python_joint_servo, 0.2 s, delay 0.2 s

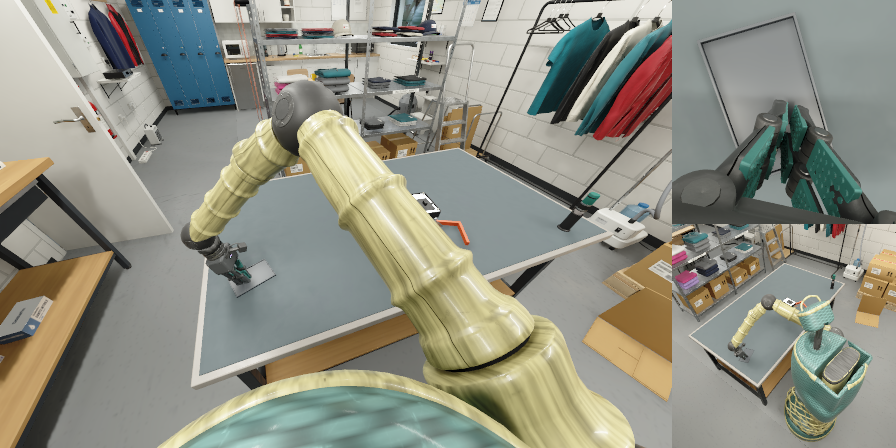R joints 116 -18 42 85 -51 -59 -10, 642 234 27, -2 -26 -97, -100 8 0, 6. Torso joints 605. Base. Head -10 42. Camera 133 -14 700, 73 -13 -67, -17 -99 0
arm.servo_j([2.018, -0.319, 0.741, 1.489, -0.888, -1.023, -0.167])
arm.gripper.move(0.006)
torso.move(0.605)
base.move(0.000, 0.000, 0.000)
head.move(-0.171, 0.735)

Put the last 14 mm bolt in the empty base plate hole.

arm.servo_j([2.064, -0.257, 0.795, 1.527, -0.861, -1.129, -0.071])
arm.gripper.move(0.005)
torso.move(0.602)
head.move(-0.173, 0.735)
